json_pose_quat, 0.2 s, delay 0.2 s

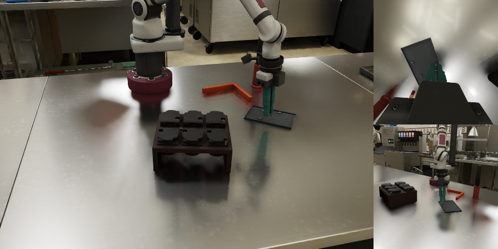R 367 315 43, -1 9 -100, 48 -87 -9, 6. Camera 1201 -133 531, -84 19 -51, 22 98 1
{"arm": {"position": [0.367, 0.315, 0.043], "rotation": [0.046, -0.967, -0.249, -0.007], "gripper": 0.006}}

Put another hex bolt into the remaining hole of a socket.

{"arm": {"position": [0.395, 0.273, 0.068], "rotation": [0.136, -0.985, -0.062, 0.090]}}
